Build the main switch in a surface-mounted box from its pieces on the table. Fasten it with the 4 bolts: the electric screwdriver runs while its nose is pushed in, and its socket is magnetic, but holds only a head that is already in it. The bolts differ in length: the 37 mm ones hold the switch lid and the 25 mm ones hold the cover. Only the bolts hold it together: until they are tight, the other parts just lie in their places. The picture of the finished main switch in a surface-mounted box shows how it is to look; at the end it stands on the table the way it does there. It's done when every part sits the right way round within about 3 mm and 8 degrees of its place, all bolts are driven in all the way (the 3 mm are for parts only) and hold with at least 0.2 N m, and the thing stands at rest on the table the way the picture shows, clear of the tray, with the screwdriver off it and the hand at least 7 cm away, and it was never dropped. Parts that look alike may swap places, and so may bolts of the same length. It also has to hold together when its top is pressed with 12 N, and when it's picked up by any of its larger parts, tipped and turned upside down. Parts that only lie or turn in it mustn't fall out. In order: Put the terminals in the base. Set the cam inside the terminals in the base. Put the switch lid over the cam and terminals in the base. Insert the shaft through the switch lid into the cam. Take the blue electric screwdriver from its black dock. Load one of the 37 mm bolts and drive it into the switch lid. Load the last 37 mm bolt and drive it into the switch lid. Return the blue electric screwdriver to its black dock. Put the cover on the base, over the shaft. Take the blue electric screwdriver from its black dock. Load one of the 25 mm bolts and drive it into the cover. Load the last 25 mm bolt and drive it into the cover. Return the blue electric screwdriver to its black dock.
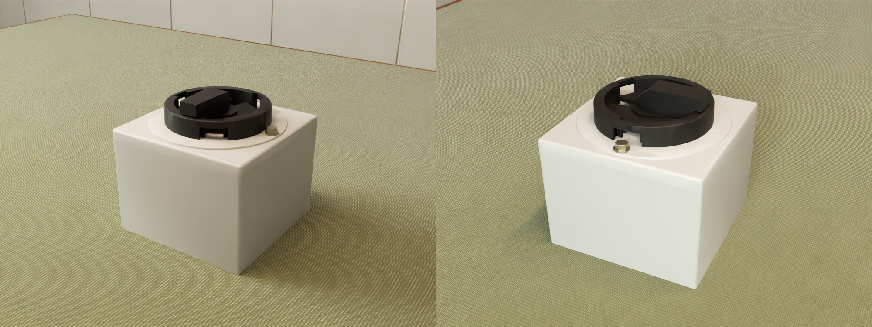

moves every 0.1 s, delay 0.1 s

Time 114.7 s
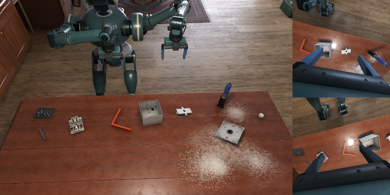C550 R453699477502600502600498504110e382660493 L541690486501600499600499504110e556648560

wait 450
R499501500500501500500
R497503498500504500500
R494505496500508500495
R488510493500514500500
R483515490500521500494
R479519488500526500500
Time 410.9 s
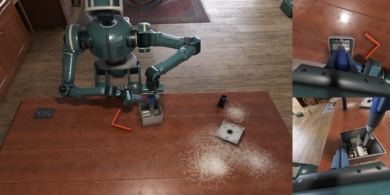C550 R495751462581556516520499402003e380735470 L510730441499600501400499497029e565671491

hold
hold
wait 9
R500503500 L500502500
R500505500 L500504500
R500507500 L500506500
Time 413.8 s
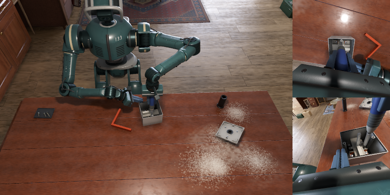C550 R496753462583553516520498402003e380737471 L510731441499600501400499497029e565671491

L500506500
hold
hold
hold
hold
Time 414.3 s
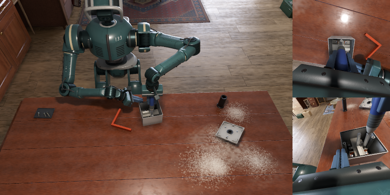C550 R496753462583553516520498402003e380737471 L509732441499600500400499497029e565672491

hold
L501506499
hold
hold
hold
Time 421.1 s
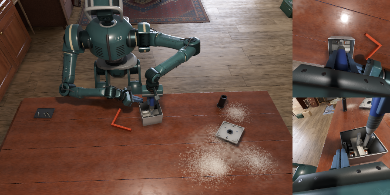C550 R496753462583553516520498402003e380737471 L509732441499600500400499497029e565672491

hold
hold
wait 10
L501503500
L501499500
L501494500
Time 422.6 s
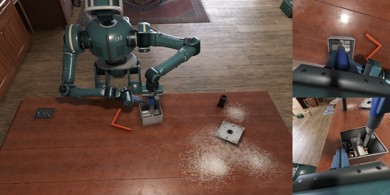C550 R496753462583553516520498402003e380737471 L509732441499600500400499497029e565672491

L501488500
L500479500
L499475499
R499509500 L500472499
R499503500 L501467500
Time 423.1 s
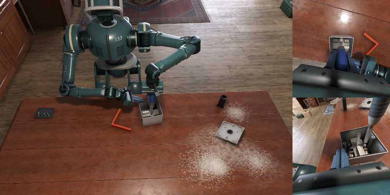C550 R496753462583553516520498402003e380737471 L509724441499600501400499497029e565669491

R499492500 L501465500
R499476500 L500467499e496485501
R500464500 L499474499
R500462500 L500484500
R500468500 L500492500
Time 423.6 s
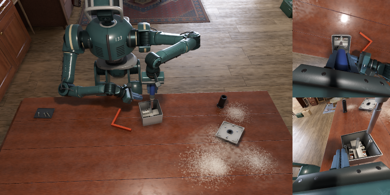C550 R495744461582555516520499402003e380733468 L510707441499600501400499497029e564663492

R500478501 L500497500
R500488500
hold
hold
hold
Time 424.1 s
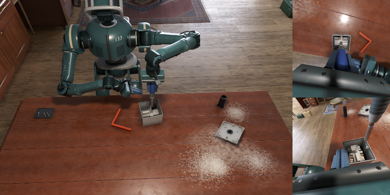C550 R495734461581556516520499402003e382728464 L510705441499600501400499497029e563662492

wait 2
B500499500
R500500500 B500496500
B500491500
B500487500
B500483500
B501479500
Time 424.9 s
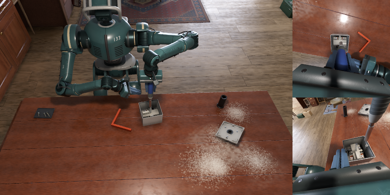C550 R492734461581556516520499402003e378728464 L506705441499600501400499497029e560662492

B501475500
L499499500 B500473500
B500470500
R500500501 B501468500
B501465500
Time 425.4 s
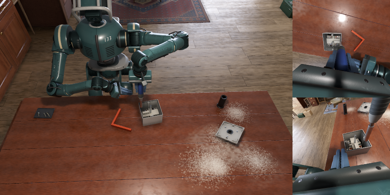C550 R478734460581556516520499402003e364728463 L492705440499600501400499497029e546662491

B500464500
B500463500
B501463500
B501463500
B501464500
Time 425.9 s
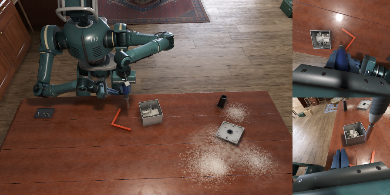C550 R458734459581556516520499402003e344728462 L472705439499600501400499497029e526662490

B500465500
B500466500
B501468500
B501470500
B500473500
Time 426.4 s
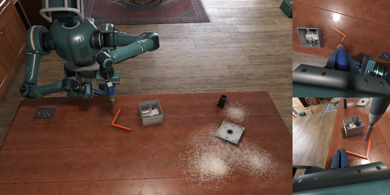C550 R439734458582556516520499402003e325728461 L453705438499600501400499497029e507662489

B500477500
B500481500
B500484500
B500488500
B501492500
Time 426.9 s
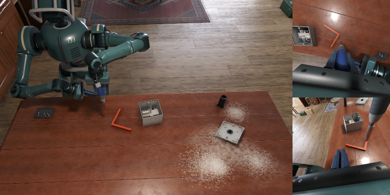C550 R427734457581556516520499402003e313728460 L441705437499600501400499497029e495662488

hold
hold
hold
hold
hold
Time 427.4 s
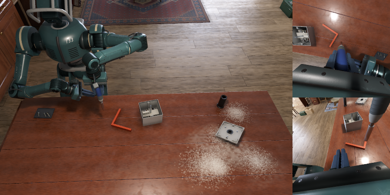C550 R425734457581556516520499402003e311728460 L439705437499600501400499497029e493662488

hold
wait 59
R498501500499499500500
R494502500496497501500
R486504499491494503500
R477507499485490505500
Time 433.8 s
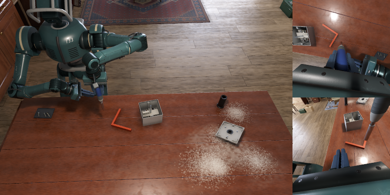C550 R423735457580557516524494403003e310728460 L439705437499600501400499497029e493662488

R469511498481486506500
R464513497478482508500
R461514497478479509504
R461514497478478509500
R461514497479477509500
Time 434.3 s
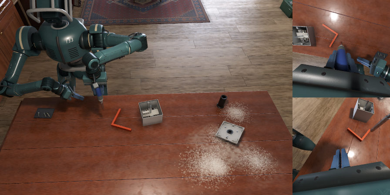C550 R404741455567573514554465424004e299721458 L439705437499600501400499497029e493662488

R460514498481476510500
R460513497482476510504
R459513497483475510500
R460512496484474511500
R460513496485473511500
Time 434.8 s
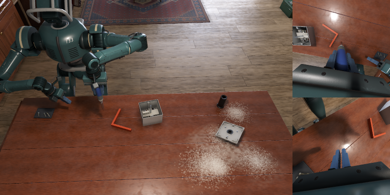C550 R381749453546588512587459472006e286714460 L439705437499600501400499497029e493662488

R461513497487473511500
R460513498489472511500
R459512497490471512503
R460512496491472512500
R460514497492472512500
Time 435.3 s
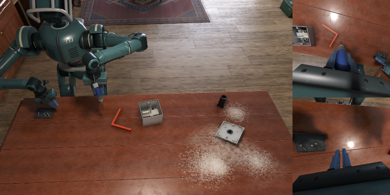C550 R359756451521598508593478529009e276708463 L439705437499600501400499497029e493662488

R461516498494472512500
R468518498496477510500
R479523498498485507500
R489523499499491504500
R495518500499496502500
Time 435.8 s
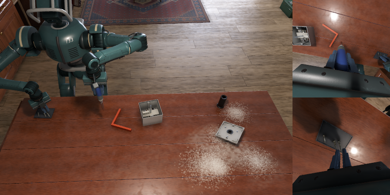C550 R343766449501600504576497565009e269706467 L439705437499600501400499497029e493662488

R498511501
hold
R501501500
hold
R500500500
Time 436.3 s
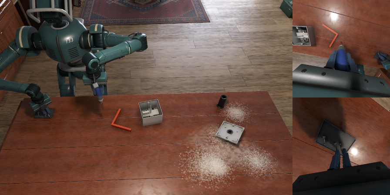C550 R342770449500600503574498567009e269708468 L439705437499600501400499497029e493662488

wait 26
R500503501
R499506502
R499508502
R500509502
R500508502
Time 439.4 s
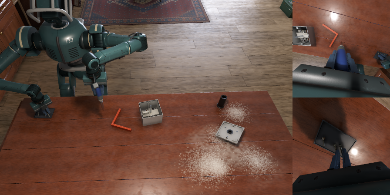C550 R342772450500600503574498567009e269709469 L439705437499600501400499497029e493662488

R500507501
R500505500
hold
hold
hold
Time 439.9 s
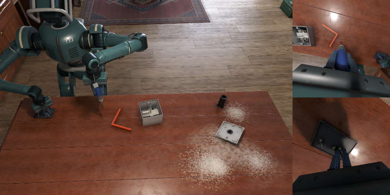C550 R342776450500600503574498567009e270710469 L439705437499600501400499497029e493662488

hold
hold
hold
R499500499500500500491
hold
R500500500
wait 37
R500497500 L498500500499500502500
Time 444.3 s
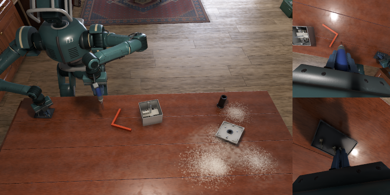C550 R342776450500600503574498567003e269710469 L439705437499600501400499497029e493662488

R500492500 L495501500497500505500
R501484500500501500500 L490503500494500509500
R504476499501503499500 L482504499489500516500
R512475496503508496500 L478505498487500520500
R522480491506516493500 L478505499487500521500
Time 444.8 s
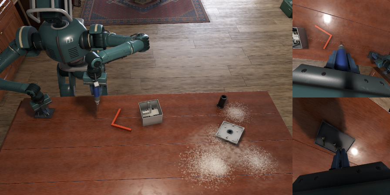C550 R342769450501600503576497565003e269708468 L434707436484598491401484498029e497666492

R530487486509523491500 L481504499488500518500
R534492484511526490500 L487501499491500513500
R535495484512526490500 L493500499496500508500
R536495484514526490500
R536494483515526491500
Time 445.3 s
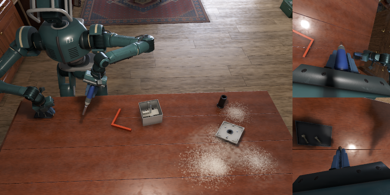C550 R358762443521596516593476527003e278710463 L426709436458587474410457503029e503674500

R535494483516526492500 L500499500499500500500
R535494484517525493500
R535494484518524494500
R535494483519523495500
R535494483521523496500
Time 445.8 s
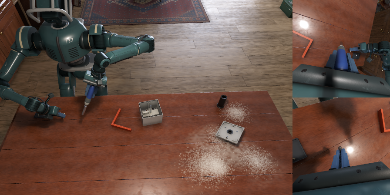C550 R378759434545584530588464471003e291715458 L426709435458587473410457504029e503674500

R535494483522522496500
R535493484522520497500
R534492484523519498500
R533490484523518498500
R529488488519514499500
